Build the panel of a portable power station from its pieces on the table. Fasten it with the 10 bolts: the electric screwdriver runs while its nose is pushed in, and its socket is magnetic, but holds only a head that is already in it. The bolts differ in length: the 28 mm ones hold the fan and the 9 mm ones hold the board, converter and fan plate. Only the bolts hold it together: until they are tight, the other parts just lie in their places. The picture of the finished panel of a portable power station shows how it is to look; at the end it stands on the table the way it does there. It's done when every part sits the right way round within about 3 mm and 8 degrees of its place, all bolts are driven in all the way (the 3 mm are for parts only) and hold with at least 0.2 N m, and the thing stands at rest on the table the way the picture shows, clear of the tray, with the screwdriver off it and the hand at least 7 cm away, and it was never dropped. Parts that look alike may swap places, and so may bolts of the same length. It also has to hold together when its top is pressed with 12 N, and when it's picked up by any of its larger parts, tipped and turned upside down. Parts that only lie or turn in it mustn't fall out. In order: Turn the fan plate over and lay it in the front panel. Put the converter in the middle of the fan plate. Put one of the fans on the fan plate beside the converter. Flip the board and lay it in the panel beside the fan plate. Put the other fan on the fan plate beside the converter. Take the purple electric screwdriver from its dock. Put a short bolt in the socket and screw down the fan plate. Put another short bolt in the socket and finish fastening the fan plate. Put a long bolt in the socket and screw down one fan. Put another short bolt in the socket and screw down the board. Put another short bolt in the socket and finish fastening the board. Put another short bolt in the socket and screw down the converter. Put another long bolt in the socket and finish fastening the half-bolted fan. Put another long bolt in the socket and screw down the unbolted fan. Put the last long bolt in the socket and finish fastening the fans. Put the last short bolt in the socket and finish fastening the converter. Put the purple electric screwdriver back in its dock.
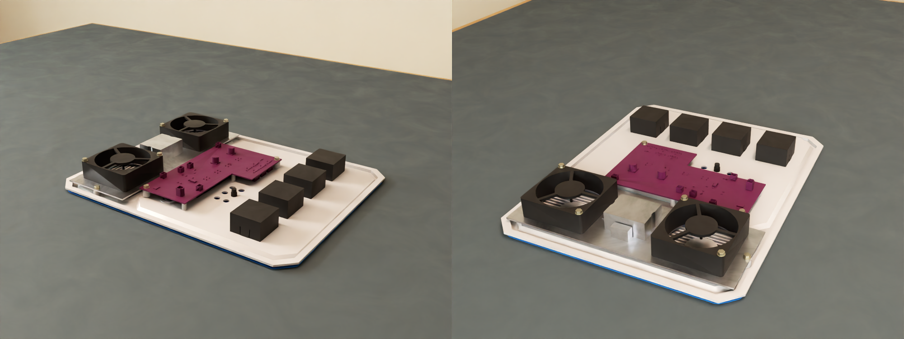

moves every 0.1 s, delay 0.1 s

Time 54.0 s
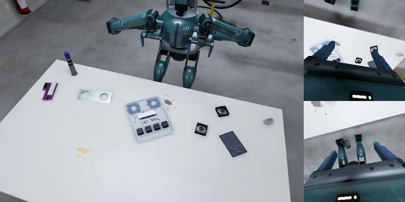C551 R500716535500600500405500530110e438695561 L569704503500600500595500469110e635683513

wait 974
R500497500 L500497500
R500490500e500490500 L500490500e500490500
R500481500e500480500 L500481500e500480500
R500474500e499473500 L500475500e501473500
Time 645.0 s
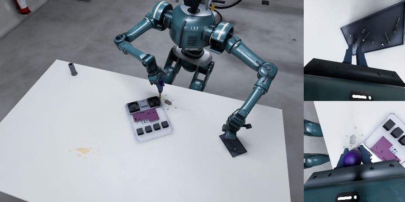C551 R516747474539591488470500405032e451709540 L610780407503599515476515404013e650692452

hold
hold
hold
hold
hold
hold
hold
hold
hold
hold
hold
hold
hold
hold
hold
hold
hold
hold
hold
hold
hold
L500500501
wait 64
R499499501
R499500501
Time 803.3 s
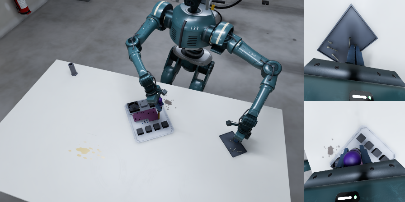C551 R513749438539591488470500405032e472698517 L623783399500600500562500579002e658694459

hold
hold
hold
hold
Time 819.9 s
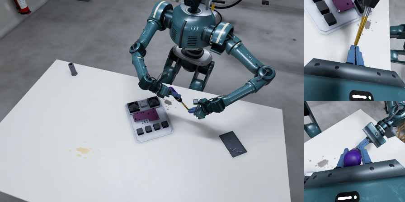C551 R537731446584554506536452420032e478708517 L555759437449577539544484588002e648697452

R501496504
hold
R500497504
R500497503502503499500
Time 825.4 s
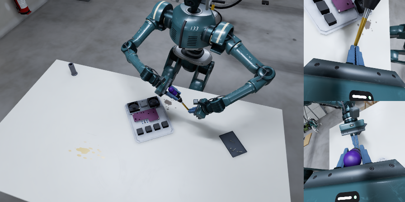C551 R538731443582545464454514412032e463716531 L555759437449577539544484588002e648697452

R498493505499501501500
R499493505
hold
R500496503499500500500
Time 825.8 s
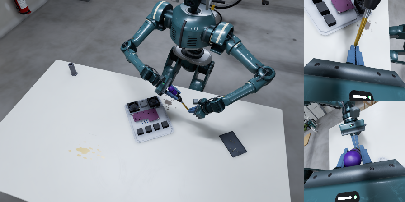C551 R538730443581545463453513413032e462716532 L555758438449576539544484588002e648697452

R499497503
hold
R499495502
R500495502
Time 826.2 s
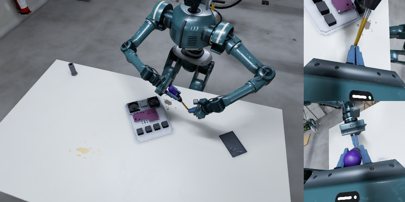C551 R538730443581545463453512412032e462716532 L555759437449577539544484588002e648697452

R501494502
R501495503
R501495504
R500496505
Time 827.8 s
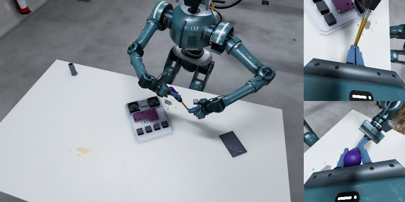C551 R538731446586551500526456414032e474711519 L555759437449577539544484588001e648697452

R499496503499499501500
R499496503504505499500
hold
R499496503
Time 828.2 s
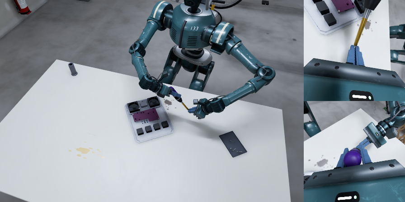C551 R538732446584554505536451421032e476709518 L555759437449577539544484588002e648697452

hold
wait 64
L499495502500500500514
hold
R500495503 L500496503
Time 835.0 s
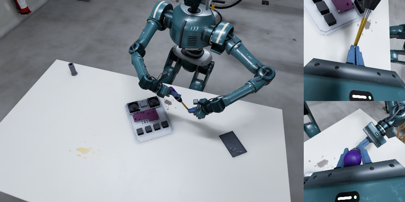C551 R537732446584554505536451420032e476709518 L555759437449577539544484588005e648697452

hold
L500496503
hold
L500495502
L501493501
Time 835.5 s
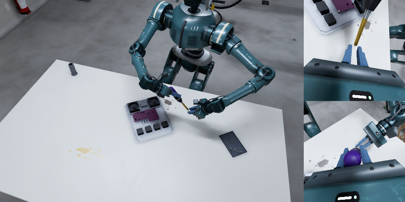C551 R538732446584554505536451420032e476709518 L555759437449577539544484588016e648697452

R498494503 L505489499
R497492504 L511485495498500499500
R493489505500501501500 L521486489496501497497
R488488507502503502500 L531492483494502494507
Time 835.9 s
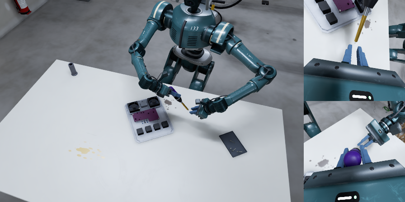C551 R537731447584554505536452420032e476709518 L559756435450578538544485588016e649696452

R483490510504505504500 L539500478492503491500
R479494513507508507500 L545507475490503489500
R477498514508510509500 L548510473488503489500
R476500514509511509500 L549510473488504488500
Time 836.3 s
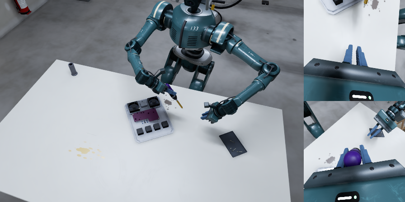C551 R530730450580560502532461414032e470707521 L575758424461587530546490588013e653693455

R476500514509512509500 L550510472488504487500
R476500515509512510500 L550510472488504487500
R476501515509513510500 L551510471489504487500
R476501514508513509500 L550510472489504487500
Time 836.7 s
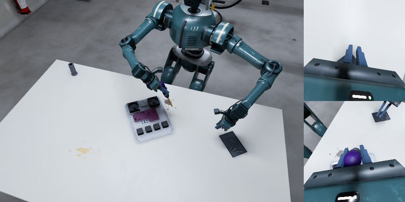C551 R520732455570571498521477405032e462705527 L596765412478596517550496587013e657692458

R476500514507514509500 L548511473489504487500
R476500514507514509500 L544511475489504488500
R475500514507514509500 L535513480492503490500e498497498
R475500514507514509500 L524518488494502493500
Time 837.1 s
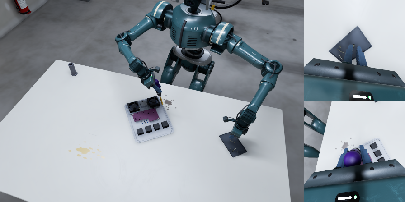C551 R511734459559580493503490401032e454701533 L615772400496600504554499584013e657692459

R475500514506515509500e488493514 L511517495
R476501515505515509500 L504513501
R477502514504514508500 L500506502
R480505512504513507500
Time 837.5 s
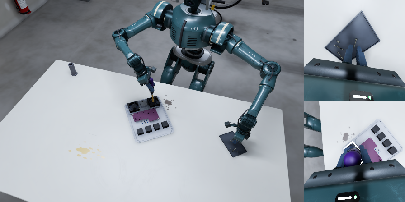C551 R501736464546588490482498402032e449699539 L620780397500600500555500583013e656694457

R485509510503510505500
R491514507501506502500
R495516505500502501500
R498513504
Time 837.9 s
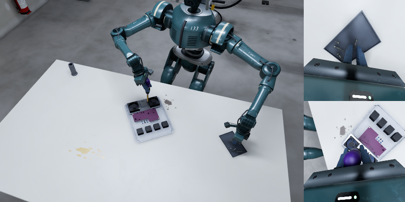C551 R495742467540591487470500405032e446699543 L620781397500600500555500583013e655694457

R500508503
R500503502
R499499502
hold
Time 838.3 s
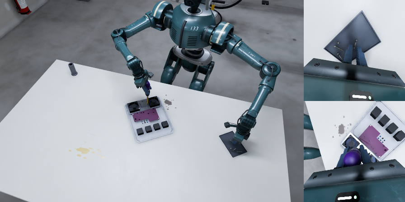C551 R495747467539591488470500405032e447701544 L620781397500600500555500583013e655694457

hold
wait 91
R499497503
R499498504
R499498504
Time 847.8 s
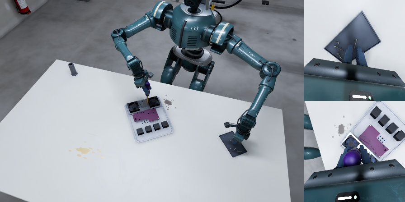C551 R495747467539591488470500404032e447701544 L620780397500600500555500583013e655694457

R499498503
R499498503
R498497504
R498497503
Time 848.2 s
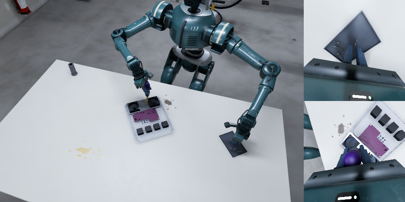C551 R495748467539591488470500405032e447702544 L620780397500600500555500583013e655694457

R499496501
R500496501
R501496502
R501496503
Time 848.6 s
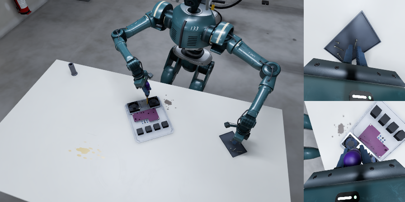C551 R495748467539591488470500405032e447702544 L620780397500600500555500583013e655694457

R501496504
hold
R499496505
R499497504
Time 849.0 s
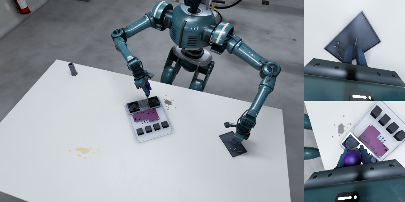C551 R495748467539591488470500405032e447702544 L620780397500600500555500583013e655694457

R499497502
hold
hold
hold
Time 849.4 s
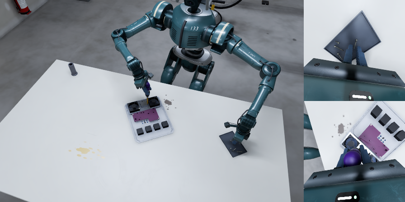C551 R495748467539591488470500404032e447702544 L620780397500600500555500583013e655694457

hold
hold
R499496503
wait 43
L500496502
R499497503 L500500502
R499498502 L499502503
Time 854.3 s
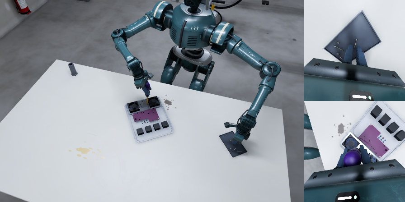C551 R495748467539591488470500405032e447702544 L620781397500600500555500583013e655694457

L499502503
L499500502
R500497503 L499499502
L499498502
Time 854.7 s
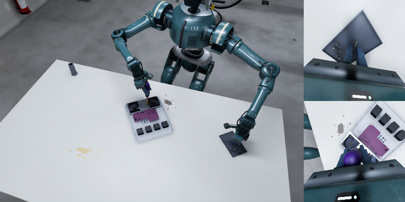C551 R495749467539591488470500405032e447702544 L620783397500600500555500584012e655695457

R500498503
R500498504 L499498502499501500495
R499499504
R499500503
R499503503
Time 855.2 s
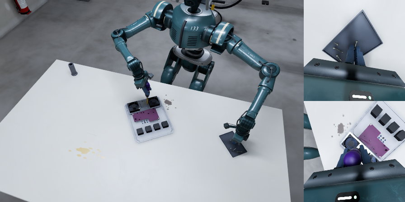C551 R495749467539591488470500404032e447702544 L620783397500600500555500583005e655695457

R500504503
R500504504
hold
L499498502500500500495
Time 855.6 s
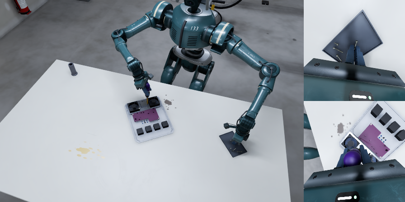C551 R495750467539591488470500405032e447703544 L620783397500600500555500583005e655695457

hold
hold
hold
hold
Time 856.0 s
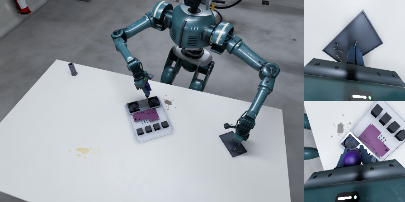C551 R495750467539591488470500405032e447703544 L620783397500600500555500583002e655695456

R500502503
hold
R500503503
hold
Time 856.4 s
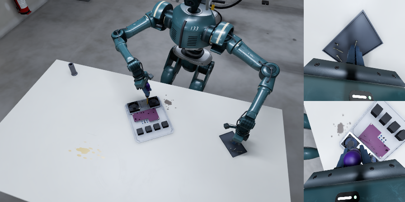C551 R495750467539591488470500405032e447703544 L620783397500600500555500583002e655695456

R499503504
hold
hold
hold
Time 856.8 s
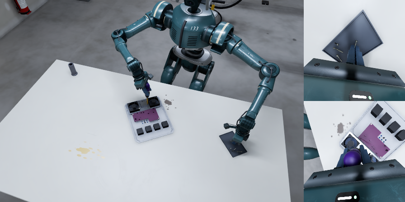C551 R495750467539591488470500405032e447703544 L620783397500600500555500583002e655695456

hold
hold
hold
hold
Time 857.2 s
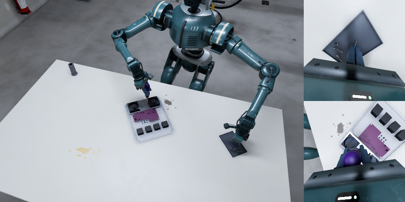C551 R495750467539591488470500405032e447703544 L620783397500600500555500583002e655695456

hold
hold
hold
hold
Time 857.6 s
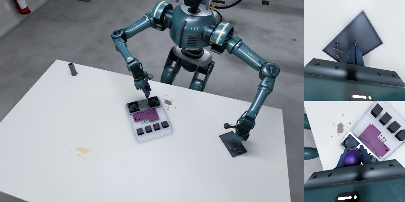C551 R495750467539591488470500405032e447703544 L620783397500600500555500583002e655695456

R500503503
hold
hold
R499502504
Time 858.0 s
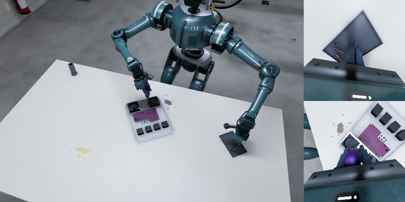C551 R495751467539591488470500405032e447703544 L620783397500600500555500583002e655695456

hold
R499503504
hold
hold
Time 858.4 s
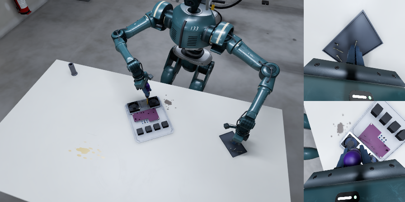C551 R495751467539591488470500405032e447703544 L620783397500600500555500583002e655695456

hold
hold
hold
hold
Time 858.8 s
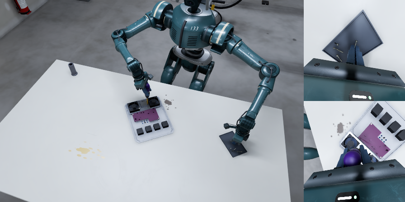C551 R495751467539591488471500404032e447703544 L620783397500600500555500583002e655695456

hold
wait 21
L500497503
R500500503 L500493503
R500495503 L497487504
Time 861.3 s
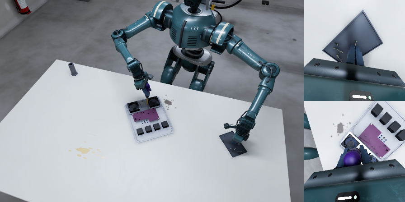C551 R495751467539591488470500405032e447703544 L620783397500600500555500583002e655695456

R500487504 L489478508501499503500
R500479503499499499500 L480474514504498506500
R503469502499498498500 L468476522507497510500
R506467499498495497500 L457478528510497513500
